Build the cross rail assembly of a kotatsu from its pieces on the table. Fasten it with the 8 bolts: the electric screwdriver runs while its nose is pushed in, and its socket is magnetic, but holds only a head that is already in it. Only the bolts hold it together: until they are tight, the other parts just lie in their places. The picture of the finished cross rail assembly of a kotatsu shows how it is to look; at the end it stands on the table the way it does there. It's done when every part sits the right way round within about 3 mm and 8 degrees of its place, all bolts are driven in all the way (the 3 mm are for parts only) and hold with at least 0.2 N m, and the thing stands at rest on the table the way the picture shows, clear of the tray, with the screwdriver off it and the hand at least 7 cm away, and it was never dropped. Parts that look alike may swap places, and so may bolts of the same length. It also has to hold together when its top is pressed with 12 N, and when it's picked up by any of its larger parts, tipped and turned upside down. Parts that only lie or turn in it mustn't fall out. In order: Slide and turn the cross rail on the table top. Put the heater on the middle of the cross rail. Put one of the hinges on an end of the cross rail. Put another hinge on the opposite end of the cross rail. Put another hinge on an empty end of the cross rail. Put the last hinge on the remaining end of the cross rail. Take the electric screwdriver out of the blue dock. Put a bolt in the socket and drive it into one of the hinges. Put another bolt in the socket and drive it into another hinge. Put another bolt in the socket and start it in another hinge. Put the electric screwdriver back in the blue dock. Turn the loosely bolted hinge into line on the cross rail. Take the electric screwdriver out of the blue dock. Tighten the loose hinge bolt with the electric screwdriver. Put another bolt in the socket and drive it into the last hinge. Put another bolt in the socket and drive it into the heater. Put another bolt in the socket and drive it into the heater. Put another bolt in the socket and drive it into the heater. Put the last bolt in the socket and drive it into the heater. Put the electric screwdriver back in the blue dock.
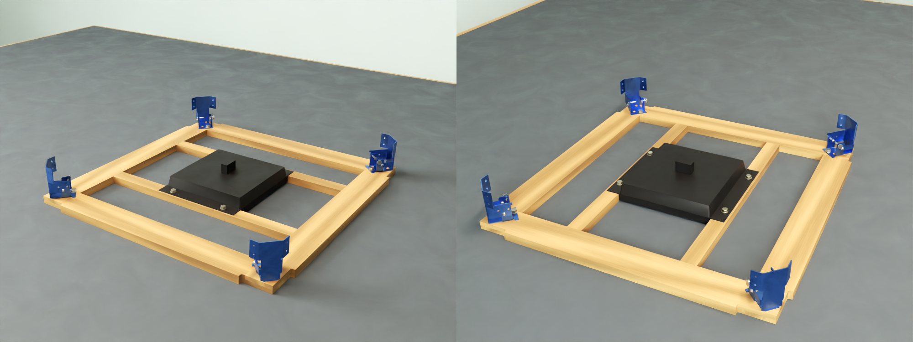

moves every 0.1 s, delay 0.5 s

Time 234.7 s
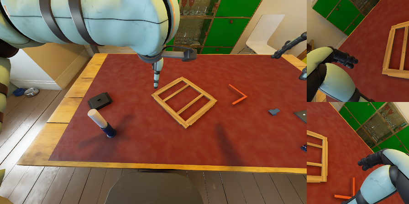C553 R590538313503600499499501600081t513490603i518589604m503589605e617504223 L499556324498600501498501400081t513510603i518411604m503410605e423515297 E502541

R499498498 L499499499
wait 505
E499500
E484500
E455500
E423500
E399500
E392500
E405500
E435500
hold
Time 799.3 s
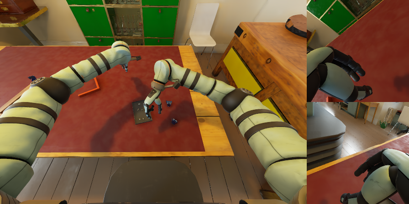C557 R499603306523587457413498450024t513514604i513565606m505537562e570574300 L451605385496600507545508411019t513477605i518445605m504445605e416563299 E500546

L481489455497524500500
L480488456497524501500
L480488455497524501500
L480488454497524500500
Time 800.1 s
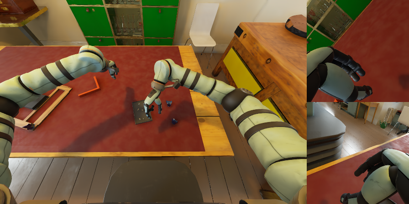C557 R499603306523587456413498450024t513514604i513565606m505537562e570574300 L441597356498600506494506400020t513477605i518445605m504444605e381557276 E500546

L491493474498514500500
L495495485498508500500
L499497493499504500500
hold
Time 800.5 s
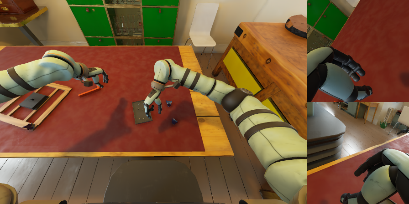C557 R499603306523587457413498450024t513514604i513565606m505537562e570574300 L432593334499600503457502410020t513477605i518445605m504444605e369547258 E500546

hold
hold
hold
hold
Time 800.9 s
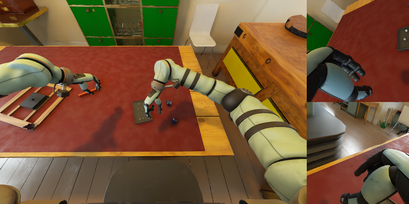C557 R499603306523587457413498450024t513514604i513565606m505537562e570574300 L430591327499600502444501417020t513477605i518445605m504444605e367541251 E500546

hold
R501497499
R501493499
R501487499
R500478498
R500470498
R501467499
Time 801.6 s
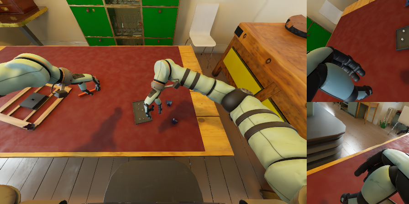C557 R499603306523587457413498450024t513514604i513565606m505537562e570574300 L430591326499600502444501417020t513477605i518445605m504444605e367541251 E500546

R501470500
R502478500
R502486499
hold
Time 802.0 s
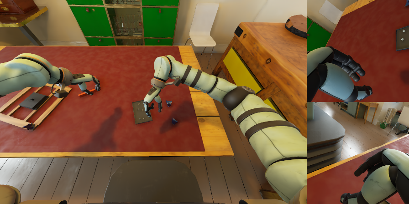C557 R498596306523587457413498450024t513514604i513565606m505537562e570570302 L430591326499600502444501417020t513477605i518445605m504444605e367541250 E500546

hold
hold
hold
hold
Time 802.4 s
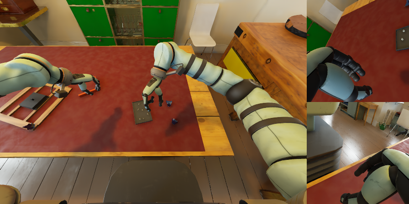C557 R499585306523587457413498450024t513514604i513565606m505537562e570565303 L430591327499600502444501417020t513477605i518445605m504444605e367541251 E500546

hold
R500498499500500501500
R498498499500500504500
R496498498500499507500e501502499
R493498498500499511500e503501499
R490496497499499515500e504502499
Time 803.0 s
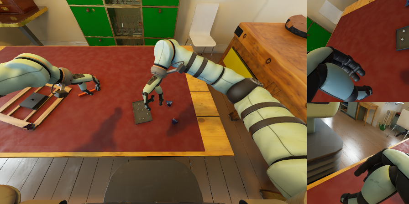C557 R499584306523587457413498450024t513514604i513565606m505537562e570565303 L430591326499600502444501417020t513477605i518445605m504444605e367541250 E500546

R487493495498499520500e504504498
R485488494498500524500e505506497
R483483493497501527500e505507496
R481479493495503529500e505509496
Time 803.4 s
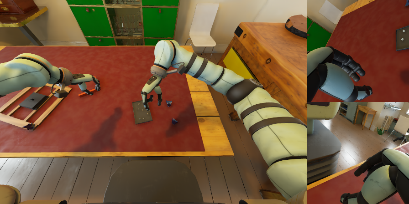C557 R496584306514589456415489449024t513514604i513565606m505537562e571565303 L430591326499600502444501417020t513477605i518445605m504444605e367541250 E500546

R480473496494506532500e505510496
R480469500494509534500e506511495
R482465506493513533500e506512494
R484463513491518532500e507513493
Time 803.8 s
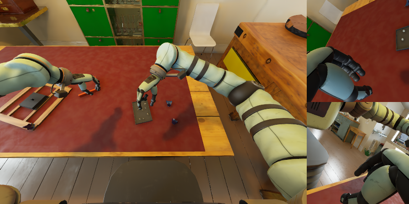C557 R489580304483587453424458450024t513514604i513565606m505537562e573568302 L430591327499600502444501417020t513477605i518445605m504444605e367541251 E500546

R488463521489523529500e508514492
R492468530487527525500e508515491
R497476538485530520500e508515490
R501487544482532513500e508516489
